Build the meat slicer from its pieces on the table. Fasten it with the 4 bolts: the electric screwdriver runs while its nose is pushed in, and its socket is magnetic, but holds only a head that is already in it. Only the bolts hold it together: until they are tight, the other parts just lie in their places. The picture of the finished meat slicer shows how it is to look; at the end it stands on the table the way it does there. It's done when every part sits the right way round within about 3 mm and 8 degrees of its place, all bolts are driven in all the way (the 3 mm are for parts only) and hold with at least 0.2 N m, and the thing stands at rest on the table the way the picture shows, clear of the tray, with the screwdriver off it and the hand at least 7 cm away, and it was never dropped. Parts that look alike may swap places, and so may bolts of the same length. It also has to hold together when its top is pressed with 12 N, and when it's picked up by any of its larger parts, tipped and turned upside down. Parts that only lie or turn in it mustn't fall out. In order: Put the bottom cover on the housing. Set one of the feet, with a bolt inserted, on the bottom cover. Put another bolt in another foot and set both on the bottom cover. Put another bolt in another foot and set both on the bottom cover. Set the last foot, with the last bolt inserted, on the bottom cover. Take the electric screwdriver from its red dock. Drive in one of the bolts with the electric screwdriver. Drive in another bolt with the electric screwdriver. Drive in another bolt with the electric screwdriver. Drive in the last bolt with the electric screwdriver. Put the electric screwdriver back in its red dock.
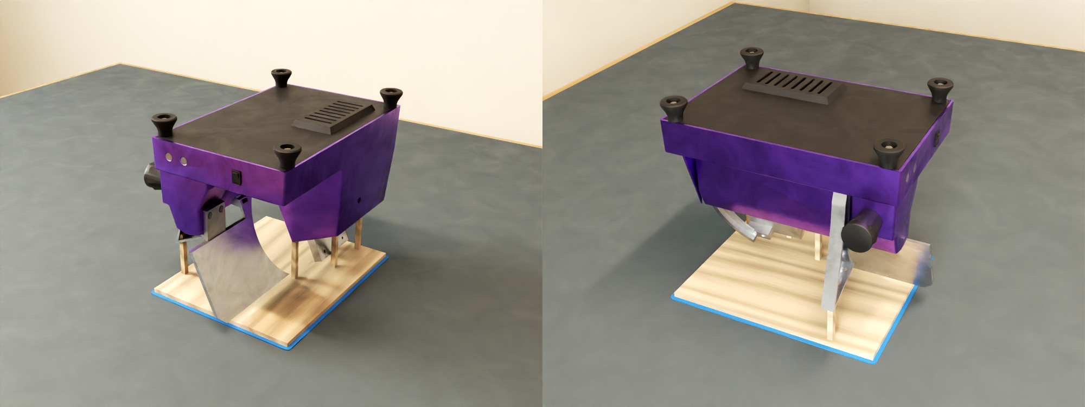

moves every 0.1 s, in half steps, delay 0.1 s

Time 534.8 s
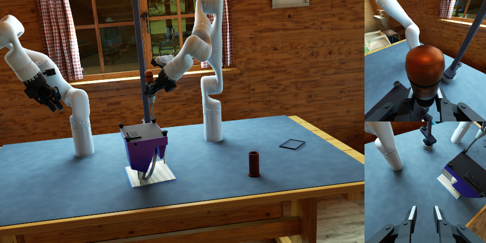C516 R374570579529588536589488457033e322494625 L460570622435556552563501577035e530483644

L500510500
hold
hold
L500510500
hold
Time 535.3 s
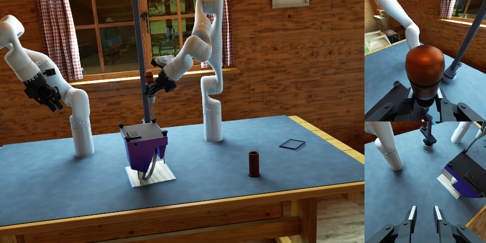C516 R374570579529588536589488457033e322494625 L460570622435556552563501577035e530483644

L500510500
hold
L500512500
hold
L500510500
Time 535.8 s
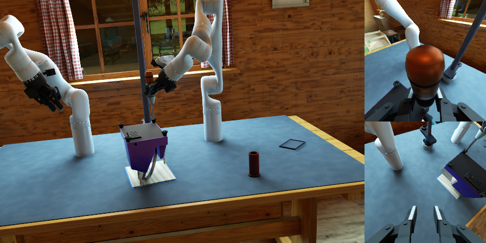C516 R374570579529588536589488457033e322494625 L460570622435556552563501577035e530483644

hold
hold
L500510500
hold
L500512500
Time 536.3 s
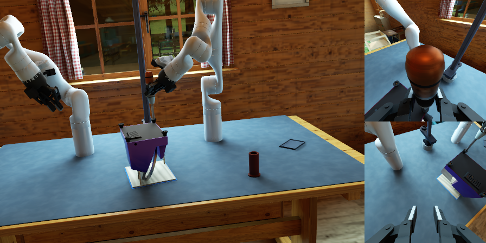C516 R374570579529588536589488457033e322494625 L460571622435556552563501577035e530483644

hold
hold
hold
hold
hold
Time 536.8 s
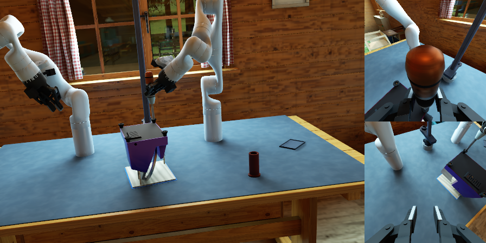C516 R374570579529588536589488457033e322494625 L460571622435556552563501577035e530483643

hold
hold
hold
hold
hold
